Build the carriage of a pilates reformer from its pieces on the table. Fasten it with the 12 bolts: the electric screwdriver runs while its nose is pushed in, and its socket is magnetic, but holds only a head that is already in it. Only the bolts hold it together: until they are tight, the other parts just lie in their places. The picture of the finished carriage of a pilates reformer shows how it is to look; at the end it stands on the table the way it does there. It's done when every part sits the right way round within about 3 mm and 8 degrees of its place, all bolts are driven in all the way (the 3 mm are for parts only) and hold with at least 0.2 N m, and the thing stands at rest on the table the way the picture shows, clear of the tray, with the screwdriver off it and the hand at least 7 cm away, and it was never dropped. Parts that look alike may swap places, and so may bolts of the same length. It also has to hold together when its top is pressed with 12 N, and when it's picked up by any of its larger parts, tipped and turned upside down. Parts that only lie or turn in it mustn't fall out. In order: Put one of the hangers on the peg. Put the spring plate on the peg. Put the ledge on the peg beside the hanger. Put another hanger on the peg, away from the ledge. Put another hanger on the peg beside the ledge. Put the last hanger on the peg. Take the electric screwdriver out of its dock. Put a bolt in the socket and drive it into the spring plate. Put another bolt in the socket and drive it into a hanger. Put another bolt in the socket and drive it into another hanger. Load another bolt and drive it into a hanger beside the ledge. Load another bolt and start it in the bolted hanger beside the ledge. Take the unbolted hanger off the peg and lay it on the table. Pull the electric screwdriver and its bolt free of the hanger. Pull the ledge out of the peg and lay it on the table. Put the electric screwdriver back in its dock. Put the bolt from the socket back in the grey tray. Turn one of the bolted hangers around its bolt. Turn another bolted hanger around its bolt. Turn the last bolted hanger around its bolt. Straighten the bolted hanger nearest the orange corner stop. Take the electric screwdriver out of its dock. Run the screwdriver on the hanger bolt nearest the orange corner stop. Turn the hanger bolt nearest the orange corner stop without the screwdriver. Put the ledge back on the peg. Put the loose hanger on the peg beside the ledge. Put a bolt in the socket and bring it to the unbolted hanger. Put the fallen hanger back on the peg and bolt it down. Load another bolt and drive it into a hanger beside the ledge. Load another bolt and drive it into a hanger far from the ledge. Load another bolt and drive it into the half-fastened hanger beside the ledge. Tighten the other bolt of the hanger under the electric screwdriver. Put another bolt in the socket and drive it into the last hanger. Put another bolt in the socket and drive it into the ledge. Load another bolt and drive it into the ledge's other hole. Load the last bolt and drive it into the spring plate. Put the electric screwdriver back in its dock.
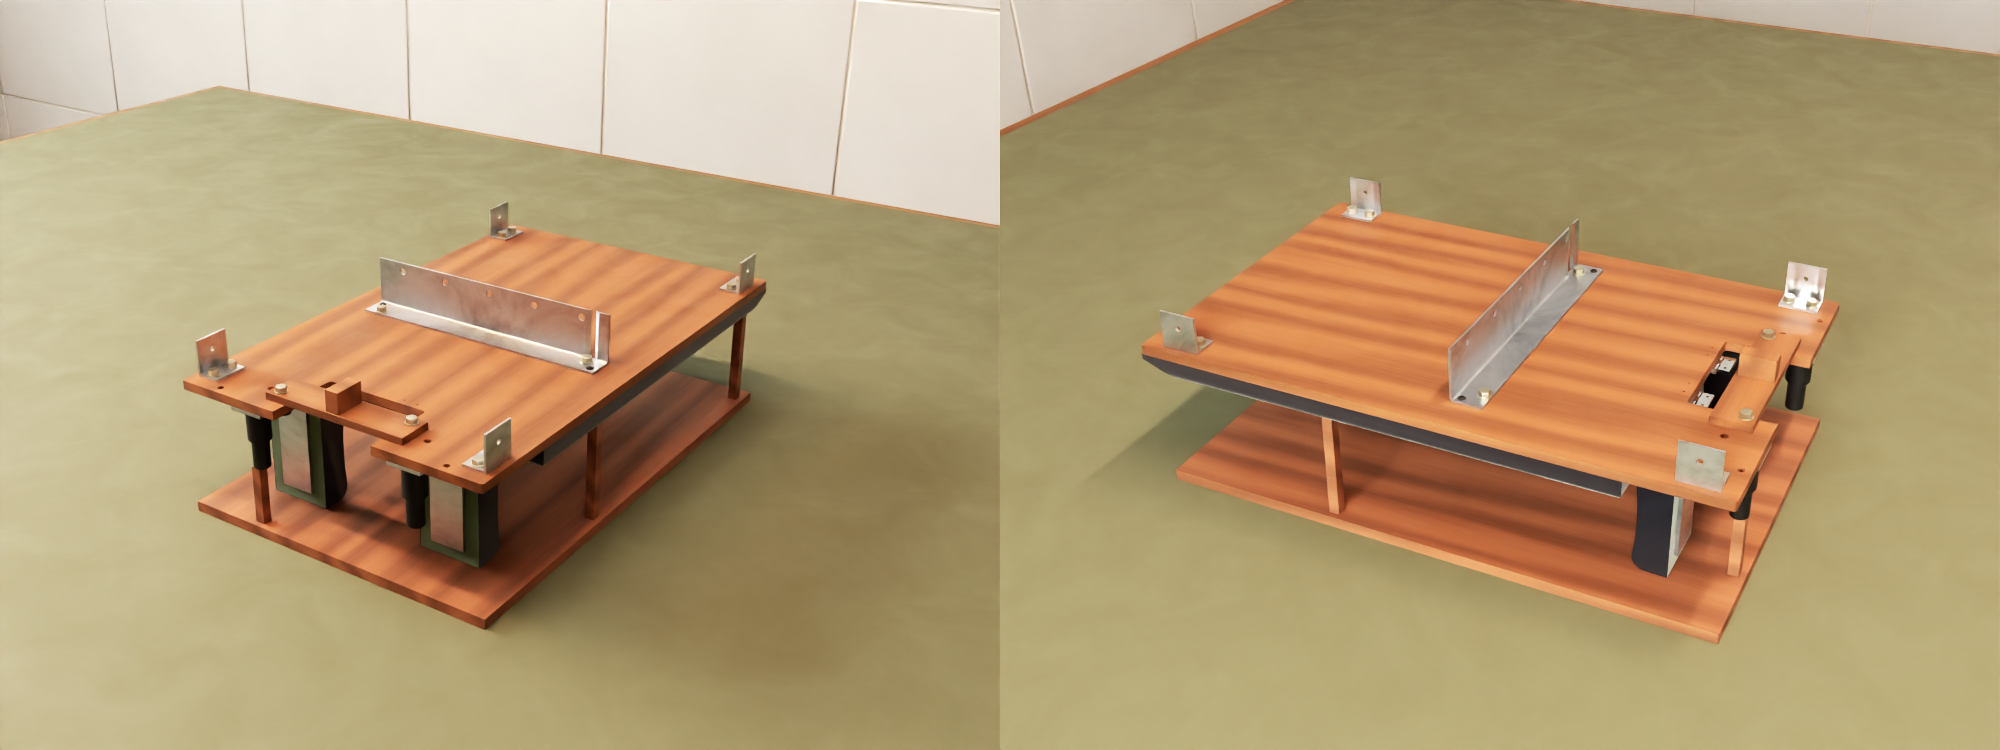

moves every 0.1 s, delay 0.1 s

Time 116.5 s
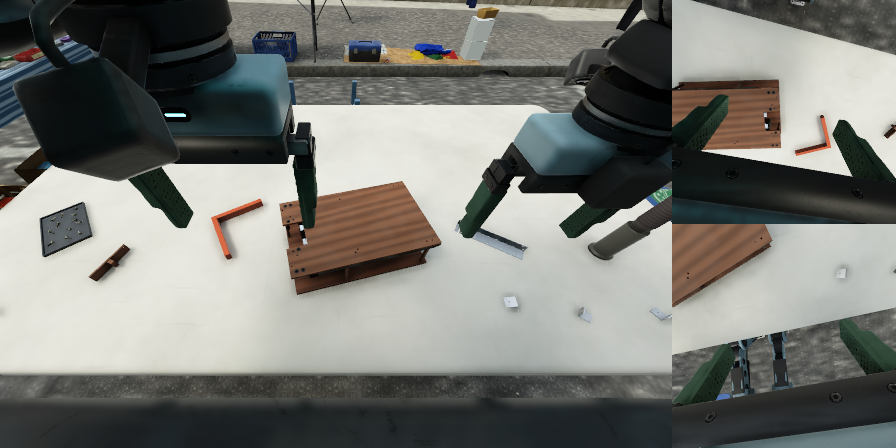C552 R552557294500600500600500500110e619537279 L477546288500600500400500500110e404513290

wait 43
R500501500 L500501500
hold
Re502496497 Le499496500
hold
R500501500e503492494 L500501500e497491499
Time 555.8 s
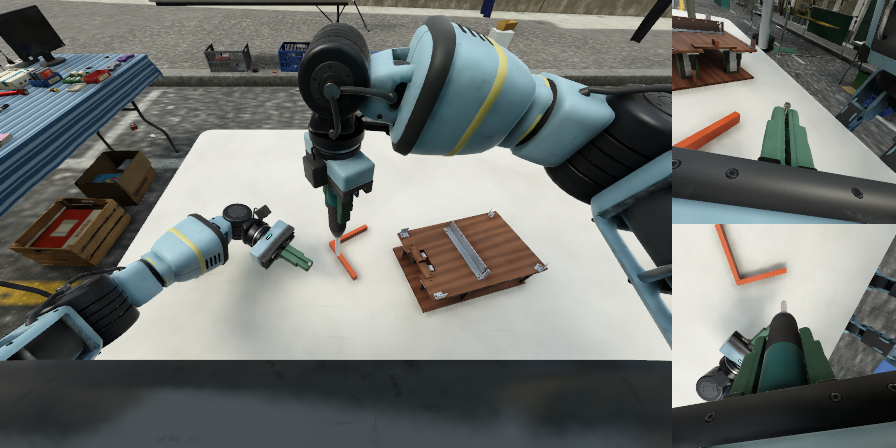C551 R494579324500600500550500413033e571536310 L487626323585515450449500414002e406594285

R467503499
R481505500
R492505500
R499504500
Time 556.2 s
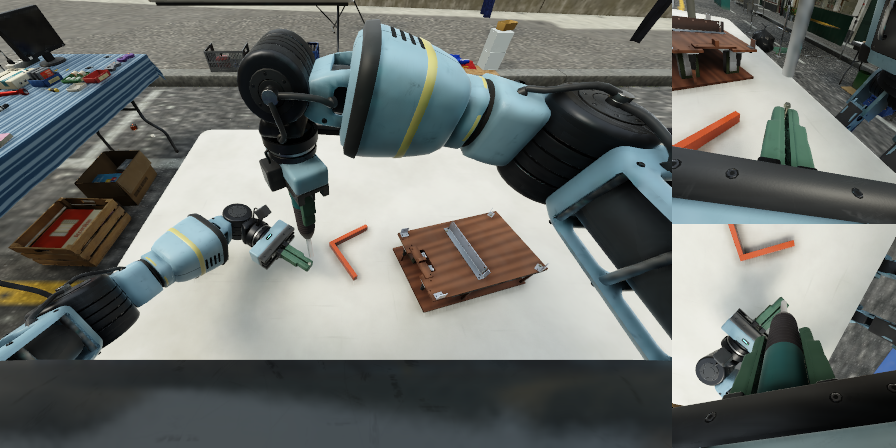C551 R487581324500600500550500413033e562537310 L487626323585515450449500414002e407594285

hold
R500500500
hold
hold
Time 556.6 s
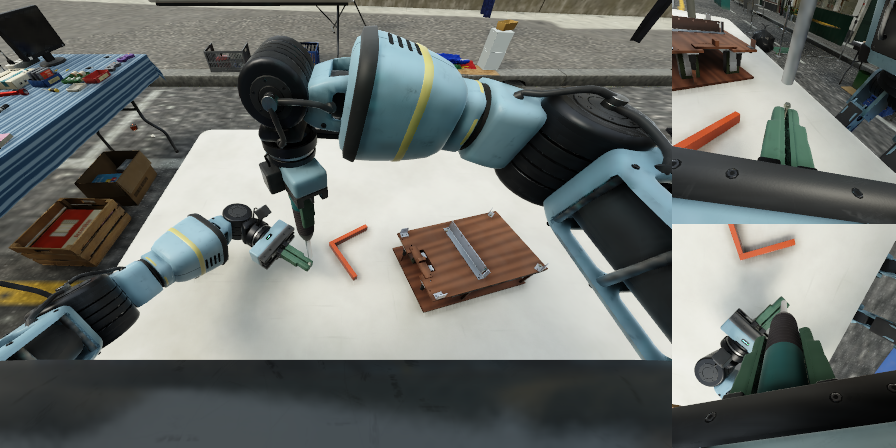C551 R487582324500600500550500413033e562537310 L487626323585515450449500414002e406594285

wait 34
R499501499
R498503498
R497507497
R498508498
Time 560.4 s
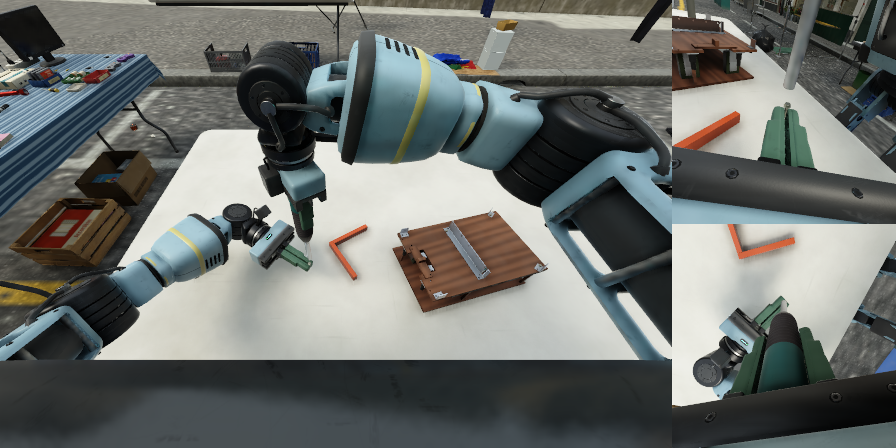C551 R486584323500600500550500413033e561538310 L487626323585515450449500414002e406594285

R499507499
R500504500
hold
R500501500
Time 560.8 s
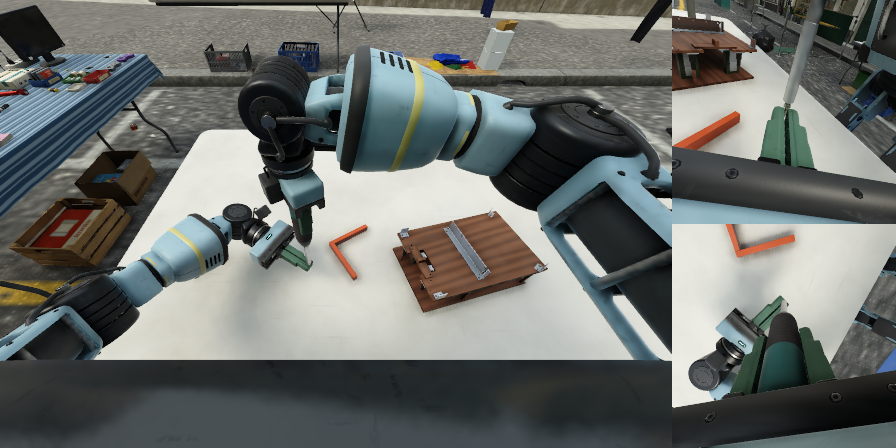C551 R486586323500600500550500413033e561540310 L487626323585515450449500414002e406594285

R500501500
R500502500
R500503500
R500506499
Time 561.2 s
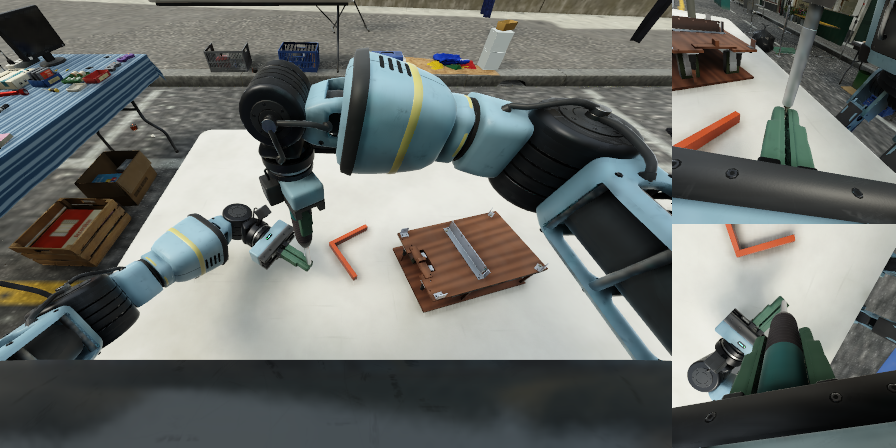C551 R486587323500600500550500413033e561540310 L487627323585515450449500414002e406594285

R500508500
R501508500
hold
hold
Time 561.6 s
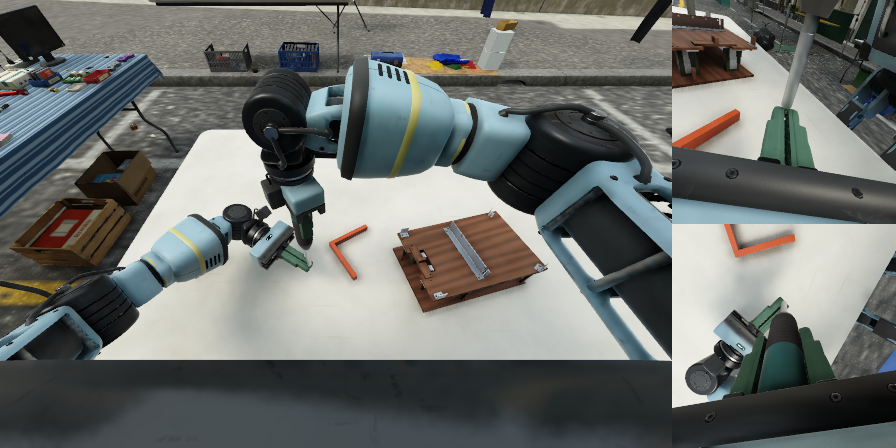C551 R486589323500600500550500414033e562541310 L487627323585516450449500414002e406594285

L501497500498500497500
R499503500 L501497499497500495500
L501498499496500493500
L501497500496500492500
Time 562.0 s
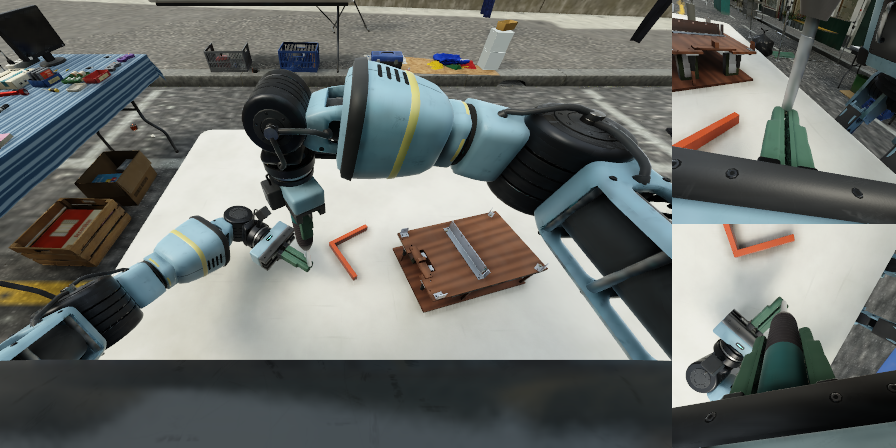C551 R486589323501600500550499414033e561541310 L487627323586509449449500414003e408595285

L501498500496499492505
R500501500 L501498499496500493500
R500499500
R500497500
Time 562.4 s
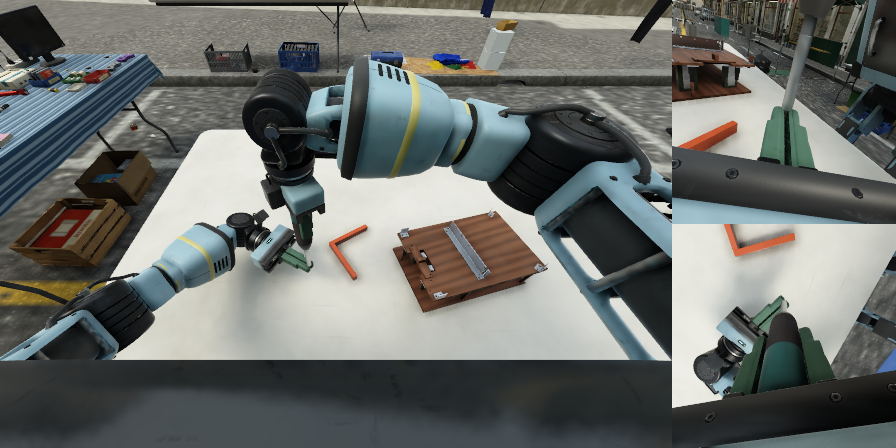C551 R486588323500600500550500413033e561541310 L487626323586500449449500414002e412597285

R500498500
L500500500500500500505
L500500500
hold
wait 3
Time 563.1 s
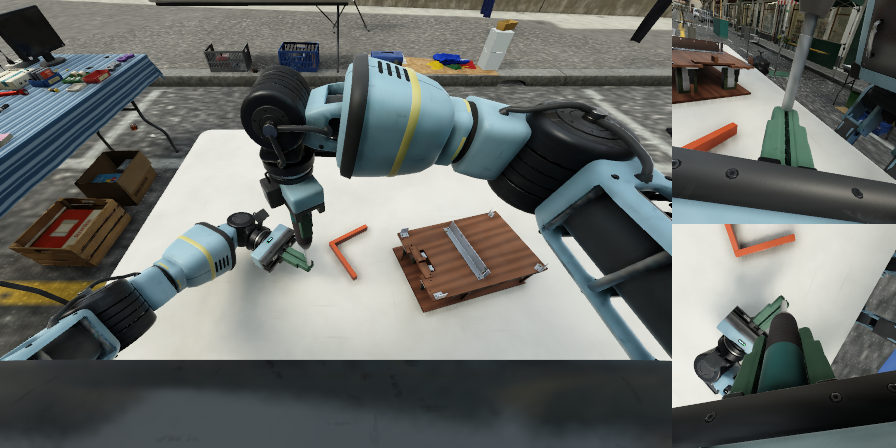C551 R486588323500600500550500413033e561541310 L487626323586500449449500414002e412597285

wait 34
L500500500500500500514
L500500500500500500507
hold
L500500499500500500496
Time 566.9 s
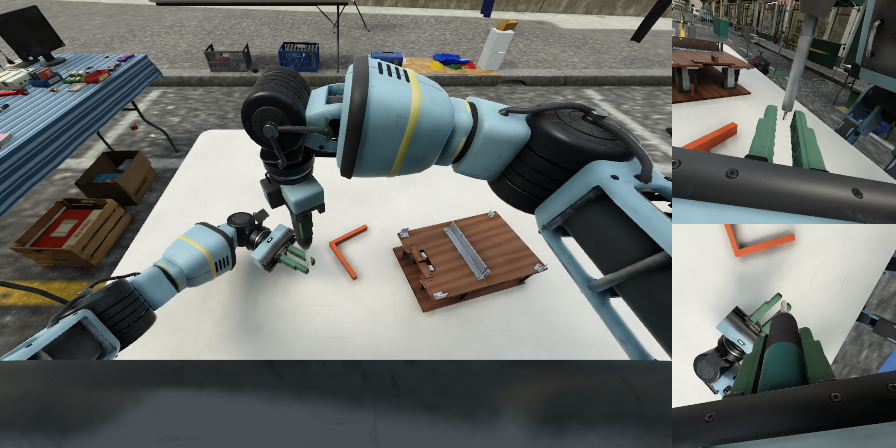C551 R486588323500600500550500413033e561541310 L487626323586500449449501414010e412597285

L500500499500500500497
L500500500500500500497
hold
hold
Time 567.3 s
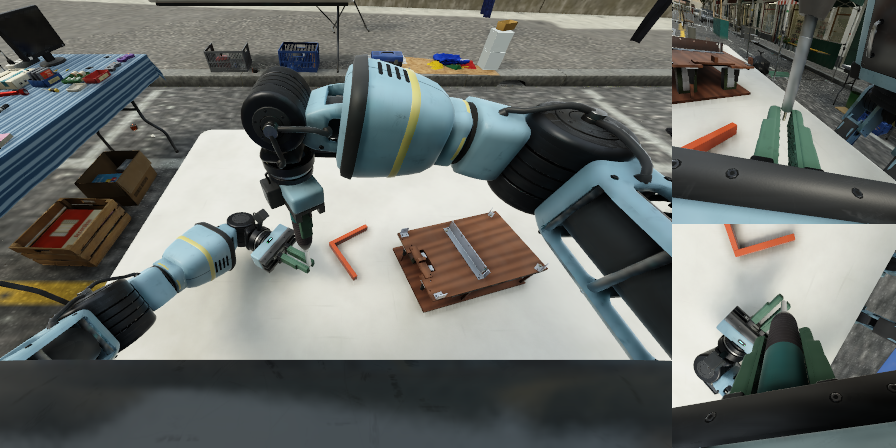C551 R486588323500600500550500413033e561541310 L487626323586500449449501414010e412597285

R501497500 L498500501
R501492499 L493500503
R504485499 L487501506502500499497
R510479498 L480501509507500498500
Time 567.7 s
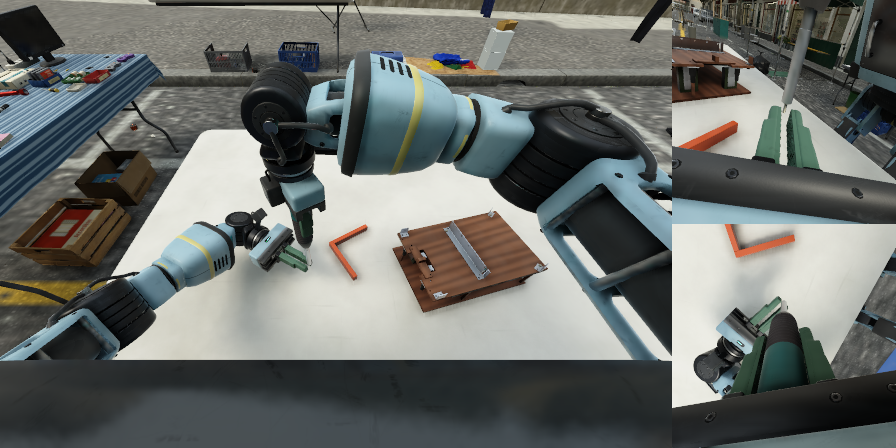C551 R487585323500600500550500413033e562539310 L484626324586500449449502414003e412596286

R523480496 L476503510516501498506
R537487493 L473504510526501497500e488488504
R547495491 L473504510532503495500
R551499490 L473504509534505495500
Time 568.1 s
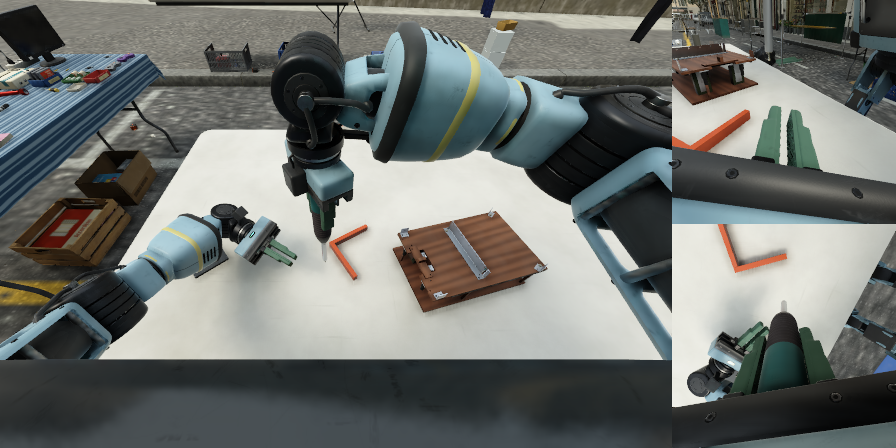C551 R501580320500600501550501413033e576537309 L473628329585513449448534421008e408592287

R551501490 L475505506535507495500
R551500491 L475503506536508495500
R551501491e549501482 L476503505535510495500e482490498
R552501490 L478503505534511495500
